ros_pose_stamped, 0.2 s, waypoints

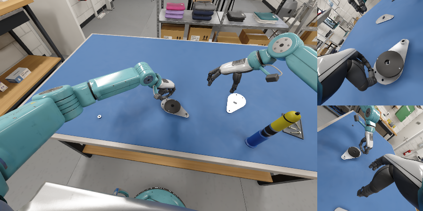R 596 -192 908, 1 0 -100, 34 94 0, 80, tips 16 1 126, 21 95 126, 4 97 125. L 593 40 791, -1 -1 -100, -71 70 0, 4, tips 17 -34 106, 18 -60 107, 7 -45 63. Base. Head 9 53. Camera 163 12 1299, 59 10 -80, 16 -99 0
right_pose: {position: {x: 0.5965, y: -0.1924, z: 0.9077}, orientation: {x: 0.171, y: 0.985, z: 0.000, w: 0.003}}
right_gripper: {position: 0.0801}
right_thumb: {thumb_x: 0.0155, thumb_y: 0.0008, thumb_z: 0.1257}
right_index: {index_x: 0.0210, index_y: 0.0948, index_z: 0.1265}
right_middle: {middle_x: 0.0041, middle_y: 0.0969, middle_z: 0.1252}
left_pose: {position: {x: 0.5931, y: 0.0403, z: 0.7912}, orientation: {x: 0.387, y: -0.922, z: 0.002, w: 0.004}}
left_gripper: {position: 0.0038}
left_thumb: {thumb_x: 0.0174, thumb_y: -0.0338, thumb_z: 0.1059}
left_index: {index_x: 0.0181, index_y: -0.0605, index_z: 0.1072}
left_middle: {middle_x: 0.0065, middle_y: -0.0448, middle_z: 0.0628}
base: {forward: 0.0000, left: 0.0000, turn_left: 0.000}
head: {pan: 0.160, tilt: 0.931}

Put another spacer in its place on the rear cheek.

right_pose: {position: {x: 0.5960, y: -0.1923, z: 0.9075}, orientation: {x: 0.171, y: 0.985, z: 0.000, w: 0.003}}
right_gripper: {position: 0.0805}
right_thumb: {thumb_x: 0.0155, thumb_y: 0.0008, thumb_z: 0.1256}
right_index: {index_x: 0.0210, index_y: 0.0948, index_z: 0.1264}
right_middle: {middle_x: 0.0041, middle_y: 0.0974, middle_z: 0.1252}
left_pose: {position: {x: 0.5925, y: 0.0395, z: 0.7824}, orientation: {x: 0.389, y: -0.921, z: 0.002, w: 0.002}}
left_gripper: {position: 0.0003}
left_thumb: {thumb_x: 0.0178, thumb_y: -0.0387, thumb_z: 0.1040}
left_index: {index_x: 0.0195, index_y: -0.0560, index_z: 0.1050}
left_middle: {middle_x: 0.0065, middle_y: -0.0448, middle_z: 0.0627}
base: {forward: 0.0001, left: 0.0005, turn_left: 0.000}
